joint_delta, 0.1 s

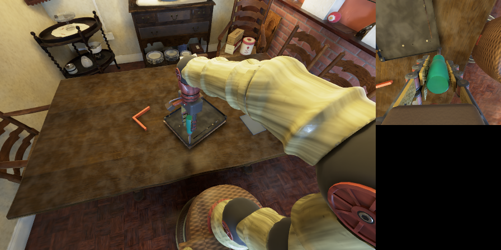R joints -12 -18 25 109 -1 63 84, 418 80 991, 1 -1 -100, -95 -32 0, 33. Torso joints 55. Base. Camera 44 176 1536, 56 -13 -82, -22 -97 0

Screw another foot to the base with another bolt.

R500501504503500492501467 B500500500
